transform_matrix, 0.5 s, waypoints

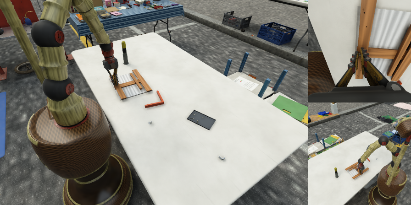R 372 278 50, 0 -12 -99, 100 4 0, 6. Base. Camera 77 -776 814, 38 63 -68, 86 -52 -1
matrix: -0.035 0.999 0.002 0.372 0.993 0.035 -0.116 0.278 -0.116 -0.002 -0.993 0.050; gripper: 0.006
base: 0.000 0.000 0.000

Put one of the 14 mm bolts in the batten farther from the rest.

matrix: -0.035 0.999 0.002 0.372 0.992 0.035 -0.117 0.277 -0.117 -0.002 -0.993 0.047; gripper: 0.000
